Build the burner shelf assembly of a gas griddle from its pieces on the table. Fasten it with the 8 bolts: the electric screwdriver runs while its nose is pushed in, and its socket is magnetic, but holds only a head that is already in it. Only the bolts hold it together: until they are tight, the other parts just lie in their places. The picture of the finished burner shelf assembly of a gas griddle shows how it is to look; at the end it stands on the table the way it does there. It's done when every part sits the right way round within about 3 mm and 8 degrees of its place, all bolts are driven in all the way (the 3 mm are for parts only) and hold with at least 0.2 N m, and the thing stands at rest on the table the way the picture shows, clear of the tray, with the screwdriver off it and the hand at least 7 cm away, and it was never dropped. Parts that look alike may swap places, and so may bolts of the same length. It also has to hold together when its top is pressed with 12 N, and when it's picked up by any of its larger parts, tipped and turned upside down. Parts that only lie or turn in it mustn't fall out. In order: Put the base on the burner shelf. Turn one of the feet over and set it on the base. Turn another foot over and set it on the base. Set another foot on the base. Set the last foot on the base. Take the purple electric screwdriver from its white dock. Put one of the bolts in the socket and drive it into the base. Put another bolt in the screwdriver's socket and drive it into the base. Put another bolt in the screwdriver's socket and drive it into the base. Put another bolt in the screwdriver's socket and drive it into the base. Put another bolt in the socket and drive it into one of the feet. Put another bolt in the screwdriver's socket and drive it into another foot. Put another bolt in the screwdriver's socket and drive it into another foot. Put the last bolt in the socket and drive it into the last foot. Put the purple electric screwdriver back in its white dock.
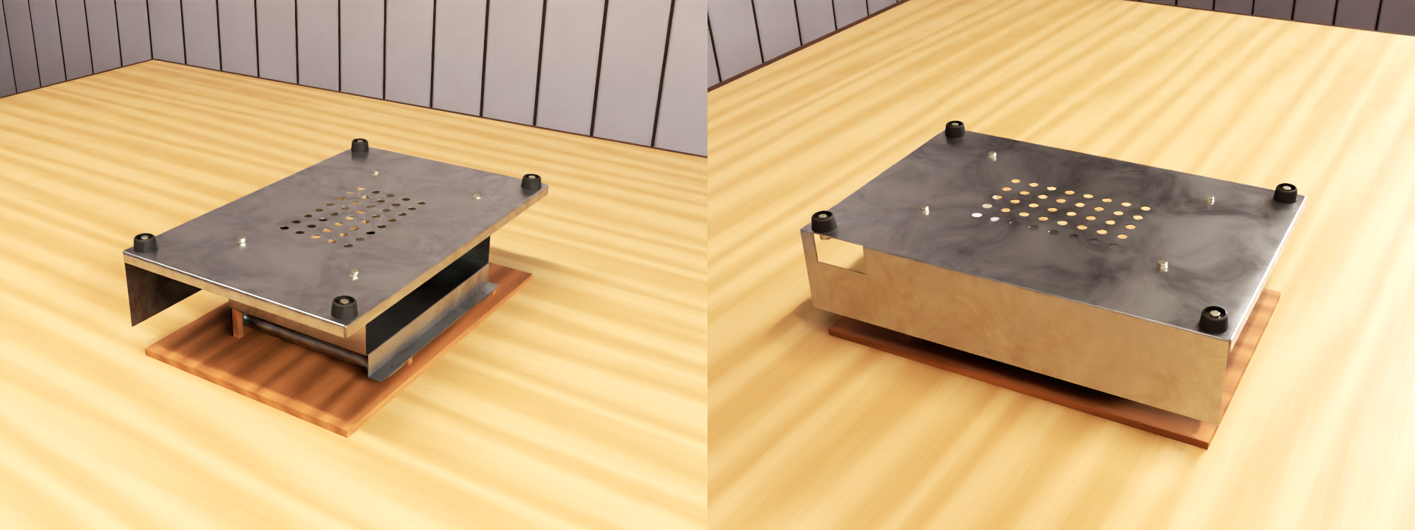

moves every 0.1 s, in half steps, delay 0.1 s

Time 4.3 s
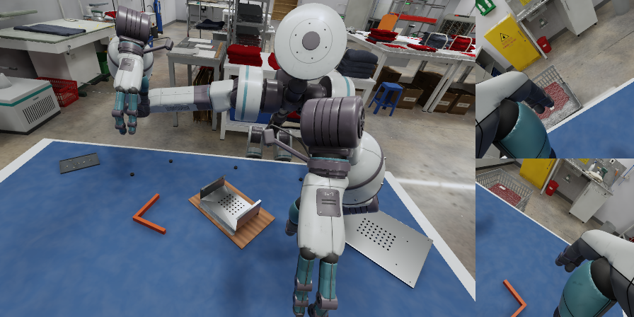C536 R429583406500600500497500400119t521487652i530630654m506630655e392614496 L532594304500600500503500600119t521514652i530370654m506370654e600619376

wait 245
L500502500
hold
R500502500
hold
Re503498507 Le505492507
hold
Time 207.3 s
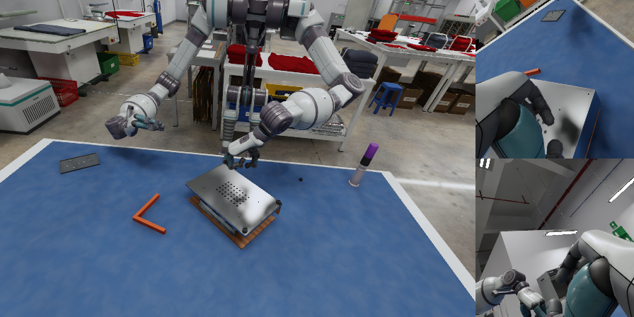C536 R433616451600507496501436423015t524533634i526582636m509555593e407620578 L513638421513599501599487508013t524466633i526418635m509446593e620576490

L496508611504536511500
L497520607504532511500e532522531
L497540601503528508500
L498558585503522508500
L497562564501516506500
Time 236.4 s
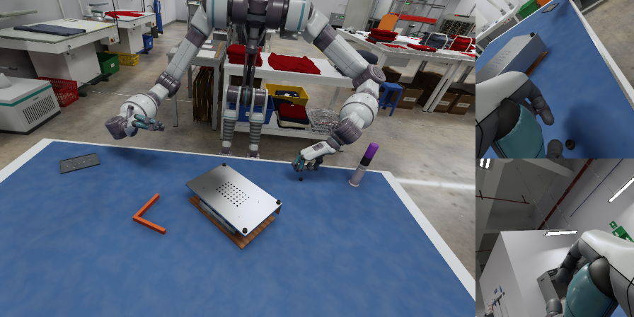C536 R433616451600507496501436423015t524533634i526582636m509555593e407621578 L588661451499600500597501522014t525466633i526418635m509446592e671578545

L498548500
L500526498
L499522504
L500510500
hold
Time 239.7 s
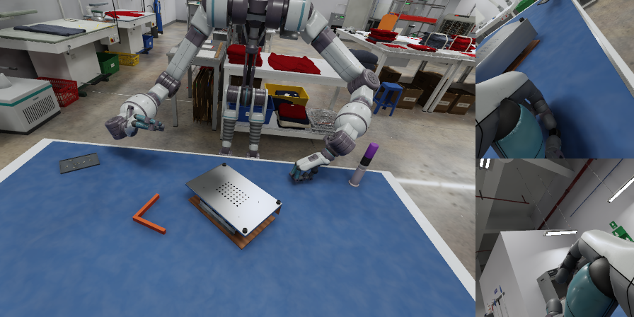C536 R433616451600507496501436423015t524533634i526582636m509555593e407621578 L587674451500600500597500522002t524459633i527428635m509446592e667583544

Lt500496499i500503499
Lm500500496
Lm500500496
Lt501497499m500500496
Lm500500496
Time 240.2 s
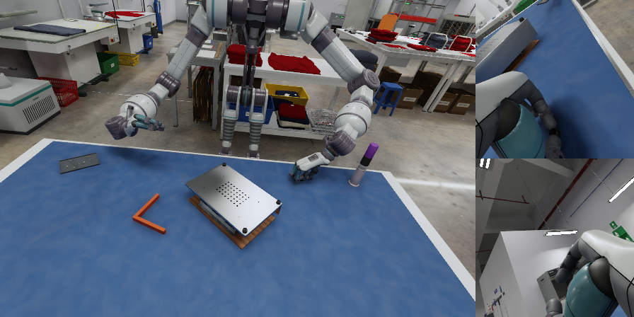C536 R433616451600507496501436423015t524533634i526582636m509555593e407621578 L587674451500600500597500522001t524459633i527428635m509446586e667583544

hold
Lm500499497
Le478548527
hold
Li501503499m500499499
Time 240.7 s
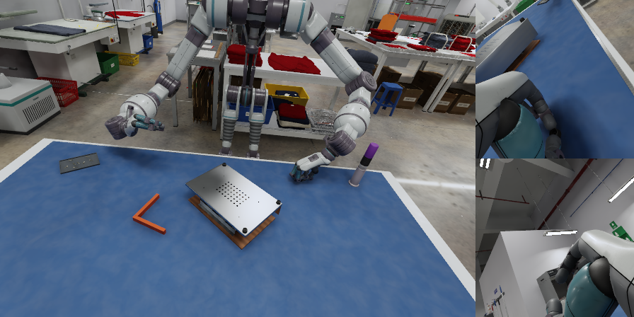C536 R433616451600507496501436423015t524533634i526582636m509555593e407621578 L587674450500600500597500522002t524459633i527428635m509445581e666586546

Lt501496499
hold
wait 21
L500500500
L500494500
L500478500i500504499
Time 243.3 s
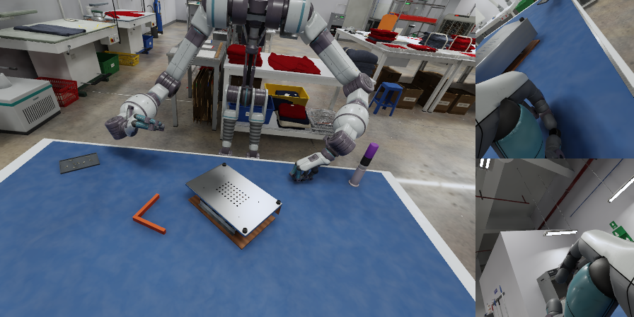C536 R433616451600507496501436423015t524533634i526582636m509555593e407621578 L588674450500600500597500522002t524459633i527428635m509444580e664589548

L502460500
L492440497500496500500
L473424492502490498500
L456416485503484496500
L444414482503480496500
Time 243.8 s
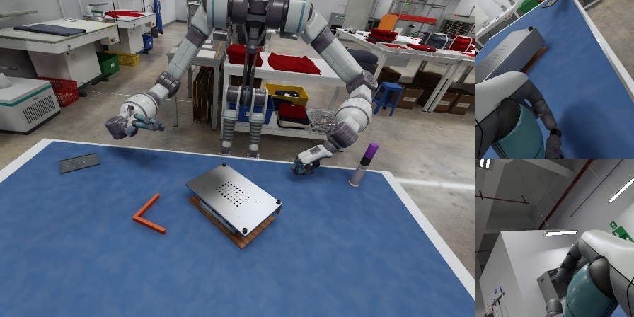C536 R433616451600507496501436423015t524533634i526582636m509555593e407621578 L585662450501600500597499525002t524459633i527428636m509444580e667585547

L438420479503478496500
L435426474503478496500
L427440473503478496500
L413458471502476498500
L405478470500476498500
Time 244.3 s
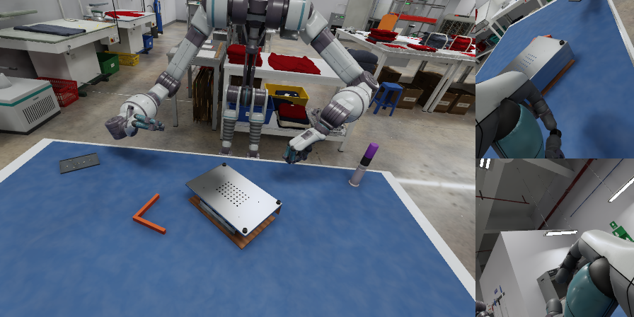C536 R433616451600507496501436423015t524533634i526582636m509555593e407621578 L569642444504600503590495544002t524459633i527428636m509444580e663585538

L404490468500476498500
L404498468498476498500
L404500468498478498500
L402500468498478498500
L402500466498478500500
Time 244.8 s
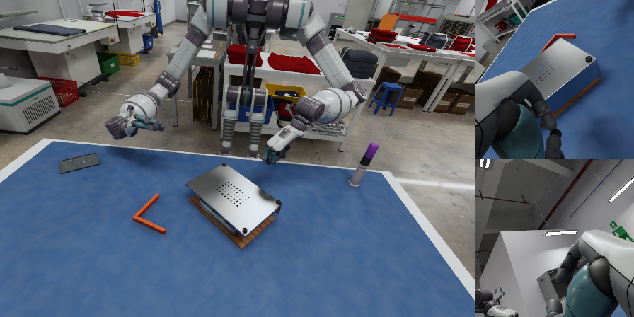C536 R433616451600507496501436423015t524533634i526582636m509555593e407621578 L545639435505600505578493562002t524459633i527428636m509444580e645595525

L402502468498478500500
L404502468496476499500
L402500468496476501500
L402500468496478501500
L402498468496480501500
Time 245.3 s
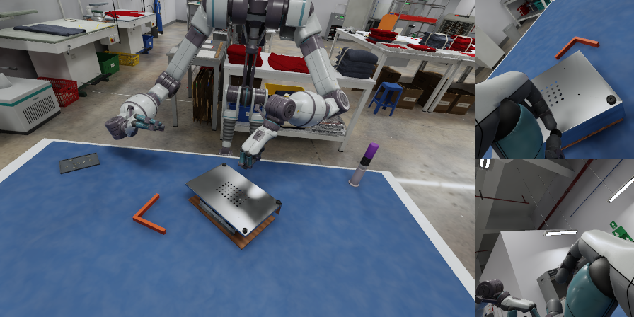C536 R433616451600507496501436423015t524533634i526582636m509555593e407621578 L519639426504600505563494577002t524459633i527429636m509444580e621603514

L404498468496482499500
L404496468496482499500e408504468
L402494468494482501500
L404496468494484501500i501503498
L403496470496484501500
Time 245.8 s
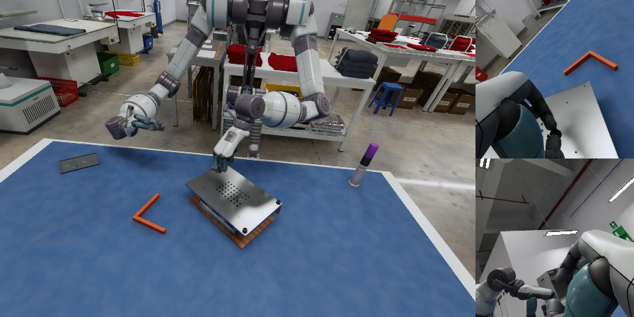C536 R433616451600507496501436423015t524533634i526582636m509555593e407621578 L494637417502600504549496587002t524459633i527429636m509444580e596605505

L407498470496486501500
L415500472496488501500
L431500476496492501500
L446500480496494501500e449486489
L468502487
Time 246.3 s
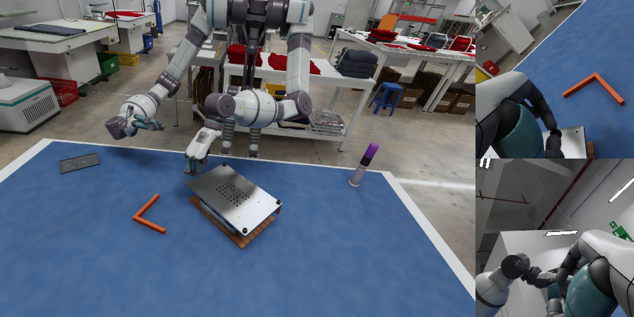C536 R433616451600507496501436423015t524533634i526582636m509555593e407621578 L471636409500600502538498592002t524459633i527429635m509444580e573603500

L486502496
hold
hold
hold
hold
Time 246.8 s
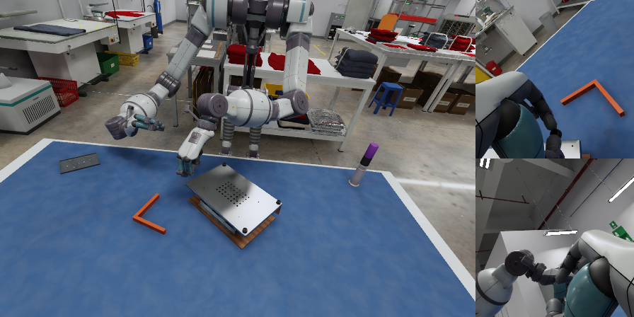C536 R433616451600507496501436423015t524533634i526582636m509555593e407621578 L467636408500600500537500593002t524459633i527429635m509444580e569601498

L500502498
hold
L500500500
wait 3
Lt501497499
hold
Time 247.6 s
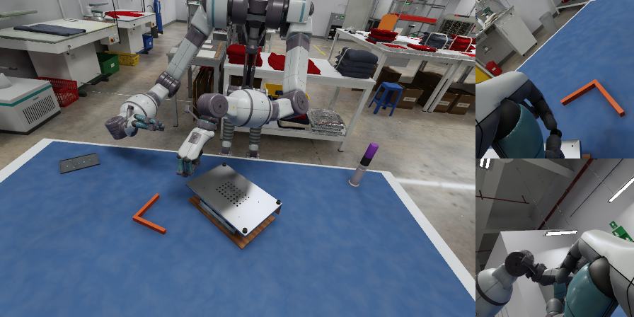C536 R433616451600507496501436423015t524533634i526582636m509555593e407621578 L467636407500600500537500593002t524459633i527429635m509444580e569601498

hold
Lt501496499i500504499
hold
hold
Li501504498
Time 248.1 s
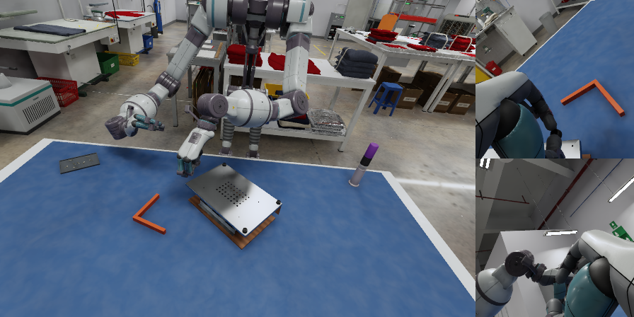C536 R433616451600507496501436423015t524533634i526582636m509555593e407621578 L467636407500600500537500593001t525458634i527429636m509444580e569601499

hold
Lt500496498
hold
hold
hold
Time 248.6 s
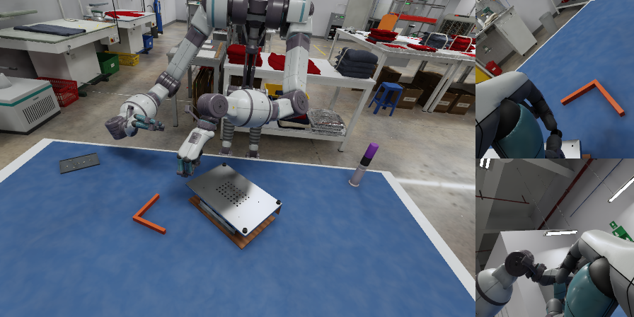C536 R433616451600507496501436423015t524533634i526582636m509555593e407621578 L467636407500600500537500593001t525458634i527429636m509444580e569601499

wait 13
L500504500
L500518500
L500536500
L500552500
L500558500
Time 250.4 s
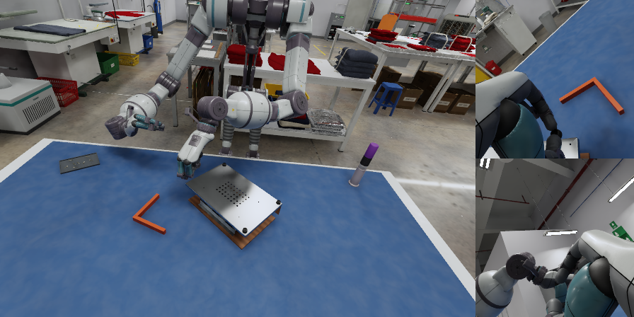C536 R433616451600507496501436423015t524533634i526582636m509555593e407621578 L467640407500600500537500593001t525458634i527429636m509444580e569602499

L500546500
L500528500
L500514500
L500510502
hold
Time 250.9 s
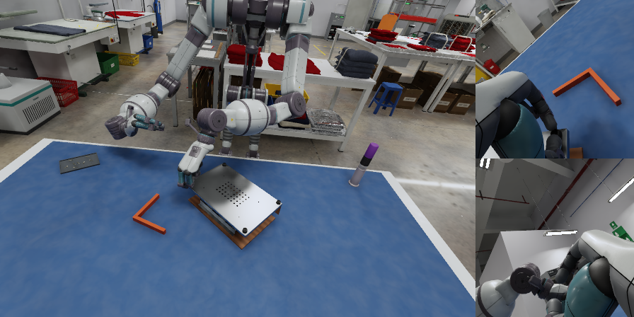C536 R433616451600507496501436423015t524533634i526582636m509555593e407621578 L467650407500600500537500593001t525458634i527429636m509444580e568605502

L500502500
hold
L500500500500498500500
hold
hold
